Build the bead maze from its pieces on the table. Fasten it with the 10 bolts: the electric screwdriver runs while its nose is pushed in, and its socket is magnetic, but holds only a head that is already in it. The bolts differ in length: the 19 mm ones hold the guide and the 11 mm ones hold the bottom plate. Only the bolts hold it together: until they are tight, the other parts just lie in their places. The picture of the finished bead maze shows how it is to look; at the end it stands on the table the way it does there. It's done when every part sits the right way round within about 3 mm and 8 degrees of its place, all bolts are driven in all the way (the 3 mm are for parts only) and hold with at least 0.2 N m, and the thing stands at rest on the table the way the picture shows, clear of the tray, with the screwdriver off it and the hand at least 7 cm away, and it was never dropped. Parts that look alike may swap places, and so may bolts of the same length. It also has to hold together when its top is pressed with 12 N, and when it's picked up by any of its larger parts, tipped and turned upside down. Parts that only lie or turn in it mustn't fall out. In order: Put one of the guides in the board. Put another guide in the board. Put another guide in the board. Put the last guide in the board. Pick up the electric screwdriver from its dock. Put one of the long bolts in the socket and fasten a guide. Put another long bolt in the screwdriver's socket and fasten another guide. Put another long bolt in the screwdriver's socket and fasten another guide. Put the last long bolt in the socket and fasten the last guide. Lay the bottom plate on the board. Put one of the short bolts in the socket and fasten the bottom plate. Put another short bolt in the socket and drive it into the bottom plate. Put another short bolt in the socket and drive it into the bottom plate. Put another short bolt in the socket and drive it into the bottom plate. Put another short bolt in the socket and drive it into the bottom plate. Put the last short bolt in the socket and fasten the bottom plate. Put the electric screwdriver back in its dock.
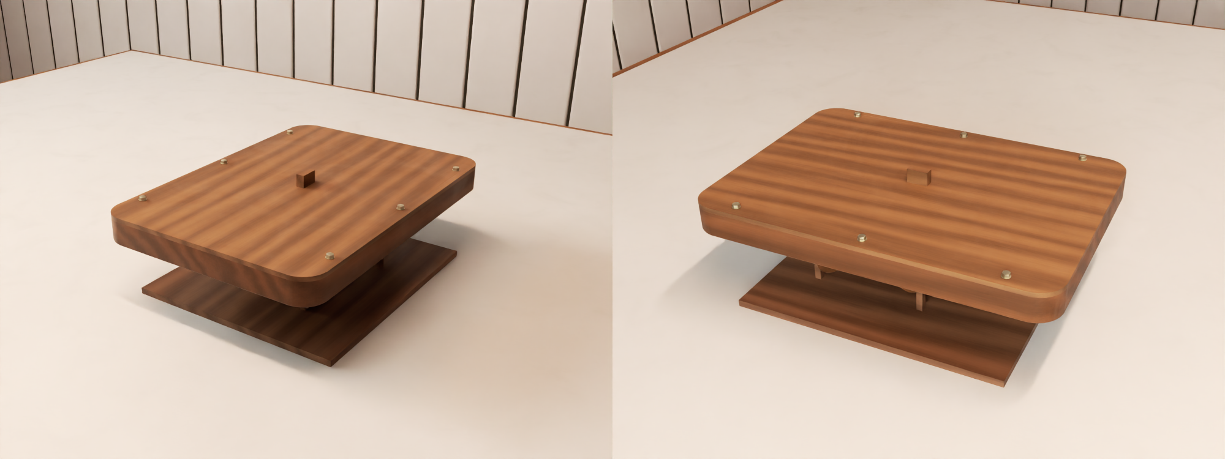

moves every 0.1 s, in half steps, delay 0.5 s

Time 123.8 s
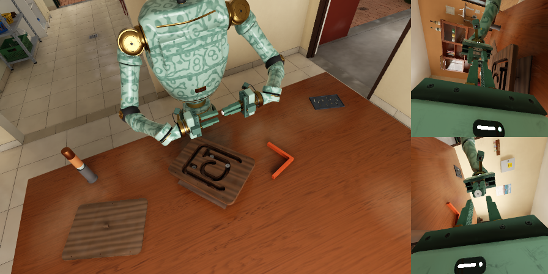C549 R497660413593500537500400501030e393673440 L502661416407501463502600500009e570668507

hold
L500498502
hold
R506500503
R516500505
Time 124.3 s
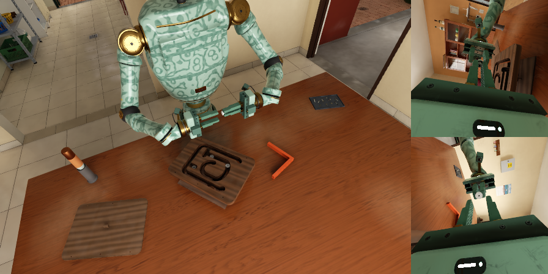C549 R497660413593500537500400501030e393673440 L502661415407500462500600500009e569668507

R521500508
R519498510
R515498507
R510498505
R508498503
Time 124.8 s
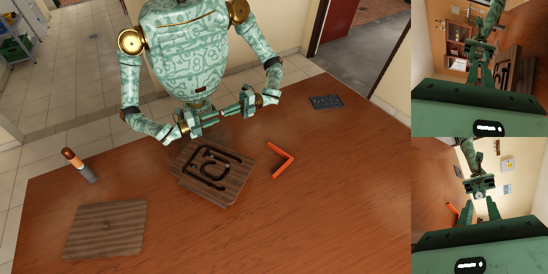C549 R499661413593500537500400501030e394674439 L502661415407500462500600499009e569668507

R506498503
R504500502
hold
R500500500500500500484
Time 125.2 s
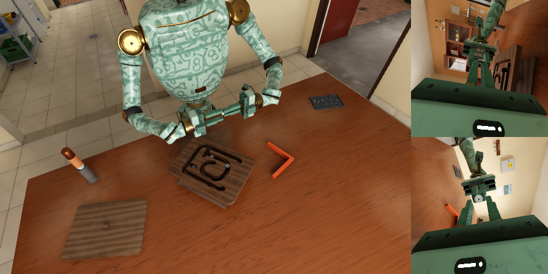C549 R502660415593500537500400501030e396674439 L502661415407500462500600499009e569668507

hold
hold
hold
R500498502500500500496
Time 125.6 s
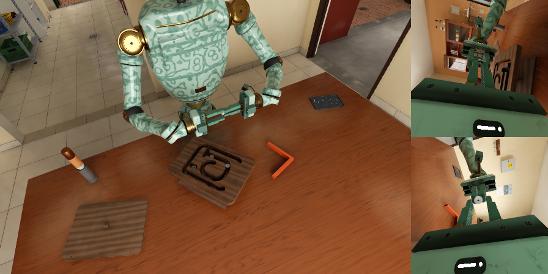C549 R503660415593500537500400501030e397674439 L502661415407500462500600499009e569668507

hold
hold
L500500500
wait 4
L500500500500500498514
hold
hold
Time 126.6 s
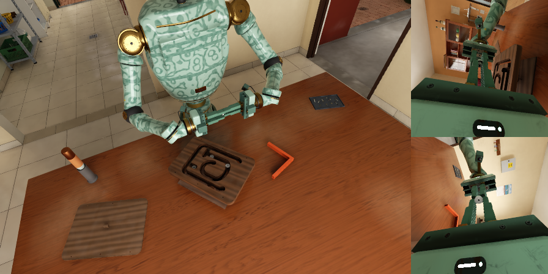C549 R503660415593501537500400501017e397674439 L502661415407500462500600499009e569668507

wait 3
L506498505
L519498510
L535498517
L546498522
R499504492494498503500 L548500524
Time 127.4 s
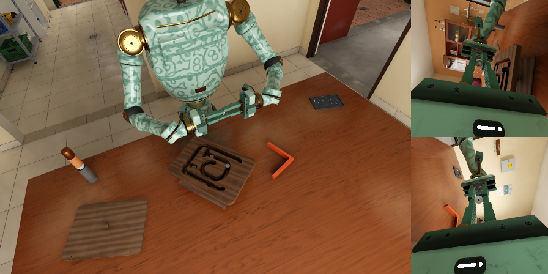C549 R503660415593500537500400501017e397674439 L502661415407500462501600500023e569668507

R496510478483494513500 L542500520
R492518457470492521500 L527500512
R486524436457488530500 L512500505
R479530420449486536500e513442419
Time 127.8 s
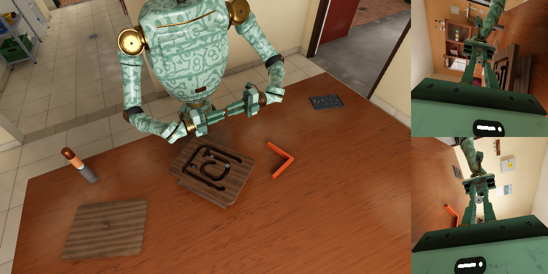C549 R503660415593500537500400501017e397674439 L508661418407500462501600499023e572666511

R478530408442484541500 L500498500
R479532400438482545500
R477530396436484546500
R477530394434484546500
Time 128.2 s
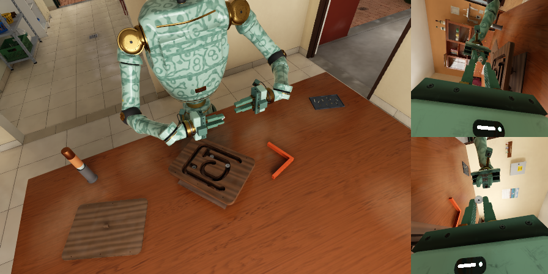C549 R502663409590516540510402516017e397671433 L514661421407500462501600500023e575665514

R477528394434482544500
R478526406436482544500
R481526420438484543500
R486530434447488535500
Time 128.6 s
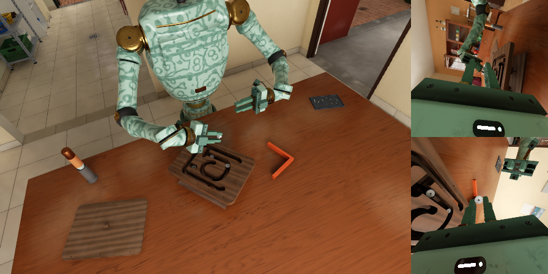C549 R497672387572561533533428561017e403654413 L514661421407500462501600500023e575665514

R491540447461490527500
R497542464474494516500
R499536484485496509500 L500500500
R502528500492498503500
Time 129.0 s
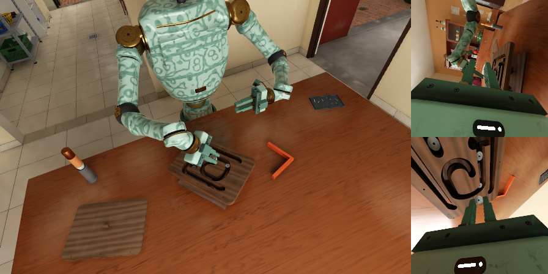C549 R493677368549587509538469587017e410645406 L514661421407500462501600500023e575665514

R501520506
R501514506
R500506504500500500500
hold
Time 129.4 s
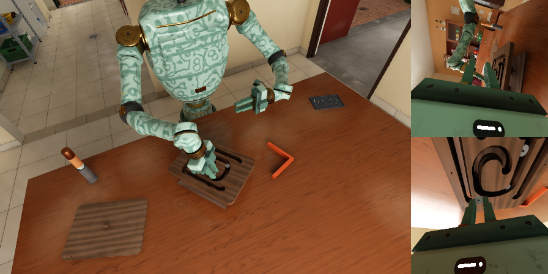C549 R491685358534594489536498593017e415643405 L514661421407500462501600500023e575665514

hold
hold
hold
hold
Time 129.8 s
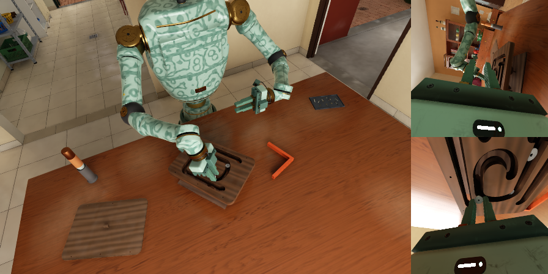C549 R491689358533594487535501594017e415645407 L514661421407500462501600500023e575665514

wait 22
R500506502
R500512502
R500512504
R500508502
R500506502
R500506502
hold
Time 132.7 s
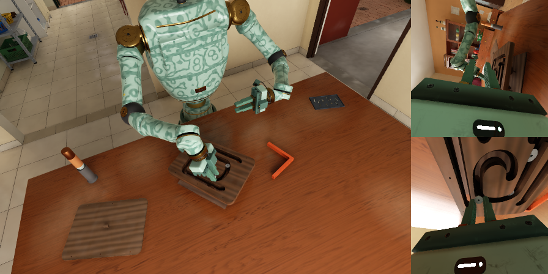C549 R491690358533594487535500594017e415645407 L514661421407500462501600500023e575665514

hold
hold
hold
hold
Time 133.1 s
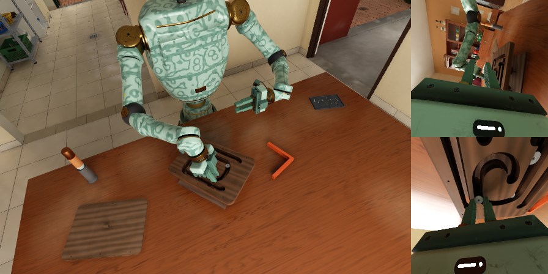C549 R491692359533594487535501594017e415646407 L514661421407500462501600500023e575665514

hold
hold
hold
hold
R500500502500500500514
R500500502500500500507
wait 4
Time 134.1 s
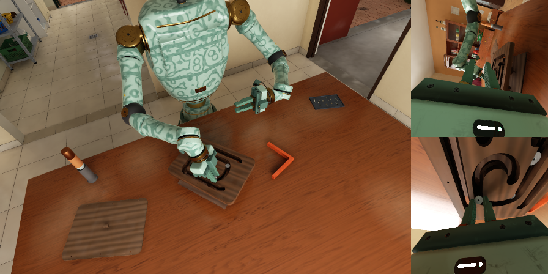C549 R491692359533594487535501594018e415646407 L514661421407500462501600500023e575665514

R498496500
R498482500
R500466500
R500458502
R498460502
R498476502
R500490500
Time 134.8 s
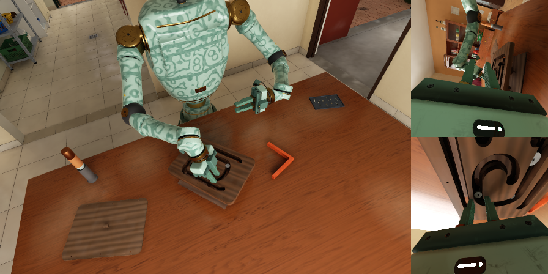C549 R491692359533594487535501594024e415646407 L514661421407500462501600500023e575665514

hold
hold
hold
hold
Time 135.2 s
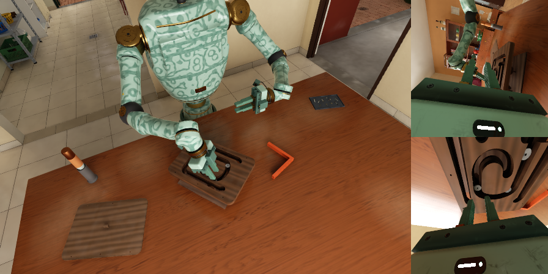C549 R491684359533594487535501594024e414643406 L514661421407500462501600500023e575665514

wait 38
B504503500
B510507500
B514511500
B516512500
B515511500
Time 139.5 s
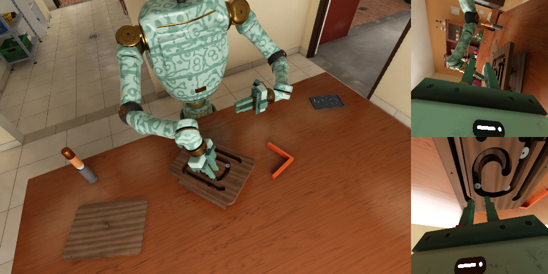C549 R491684359533594487535501594024e414643406 L514661421407500462501600500023e575665514

B510507500
hold
hold
hold
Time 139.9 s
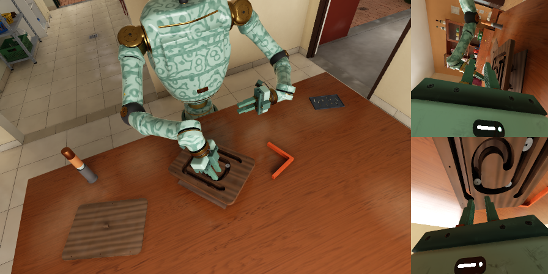C549 R496684356533594487535500594024e420643402 L519661418407500462501600500023e580665511

hold
hold
hold
hold
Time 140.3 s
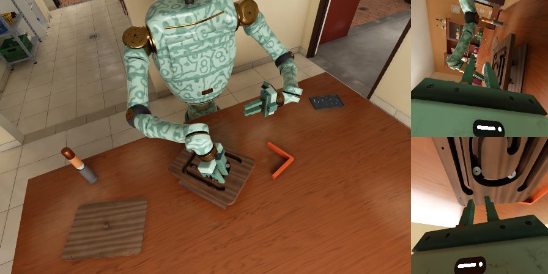C549 R499684354533594487535500594024e422643401 L523661416407500462500600500023e583665509

hold
hold
hold
hold
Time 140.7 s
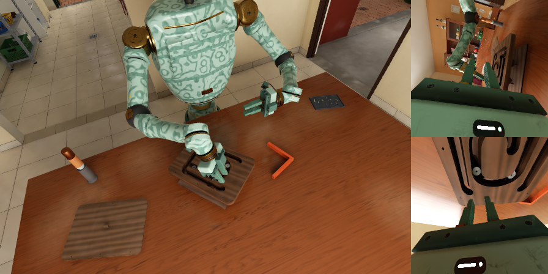C549 R499684354533594487535501594024e422643401 L523661416407500462501600500023e583665509

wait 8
R490482503
R477462508
R459440508
R447426509
R435414506
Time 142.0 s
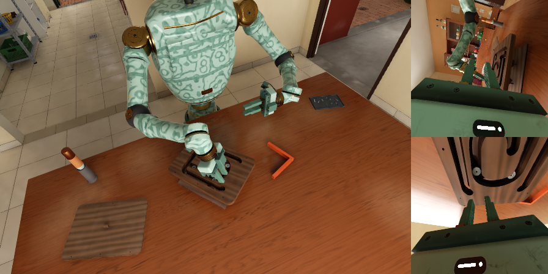C549 R499684354533594487535501594024e422643401 L522661416407500462501600500023e583665509

R431416508
R423422511
R414430516
R410432516
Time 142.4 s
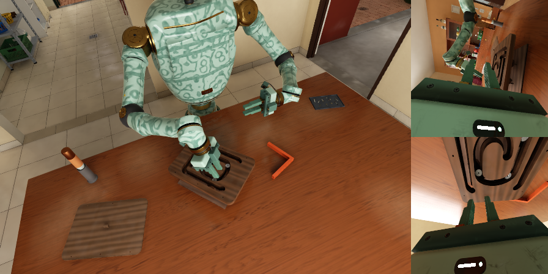C549 R492672355533593487535501594024e414639399 L522661416407500462501600500023e583665509

R408434516
R408442516
R406450516502500500536
R402464517506514503500
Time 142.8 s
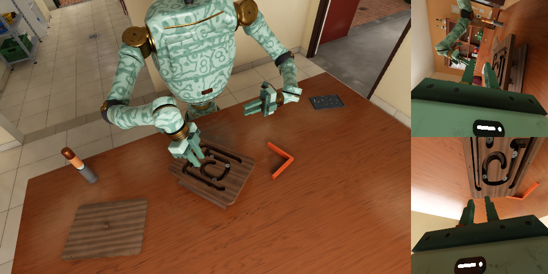C549 R476656357533593486535501594024e400631398 L523661416407500462500600500023e583665509

R396476519510530505500
R394488521510540505500e425472548
R392496522512544505500
R390500520512542505500
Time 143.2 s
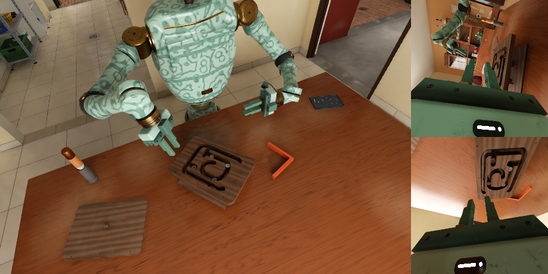C549 R457644360533593487535501594036e384623402 L522661416407500462500600500023e583665509

R386502518511542507500
R388504518511542507500
R390506518512544505500
R390506520512544505500
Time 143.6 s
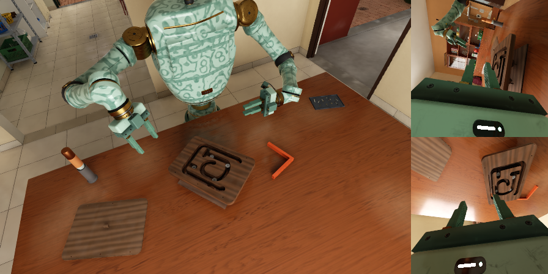C549 R438641364528595485554498584060e371618409 L522661416407500462501600500023e583665509

R390504522512542505500
R389502524511542507500
R392502522509542507500
R392502522510542505500
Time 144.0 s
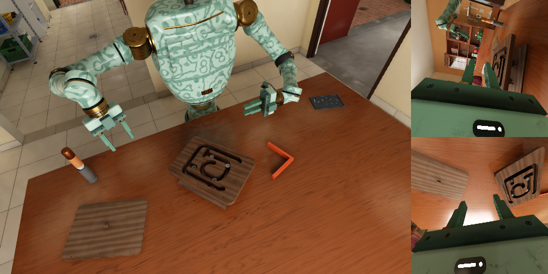C549 R413642367518597485580494560060e355609425 L522661416407500462501600500023e583665509

R394502521512542505500
R394508521511542507500
R396514519509542507500
R400526519509540507500
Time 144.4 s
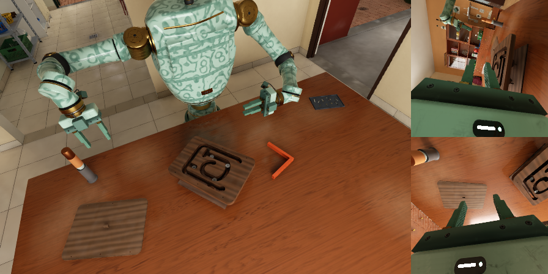C549 R392643371511599488593494536060e349603436 L522661416407500462501600500023e583665509

R406538520510538505500
R418546519508532505500
R434542514506524505500
R459528510504514504500
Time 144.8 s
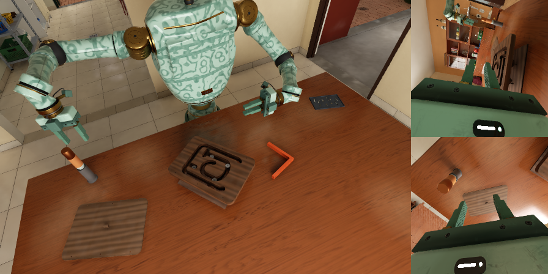C549 R368645375504600493600496502060e345594448 L522661416407500462501600500023e583665509

R484510505502506502500
hold
hold
hold
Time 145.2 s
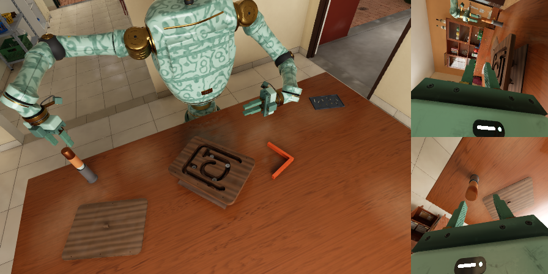C549 R352652378501600498598499480060e345592451 L522661416407500462501600500023e583665509

hold
hold
hold
hold
hold
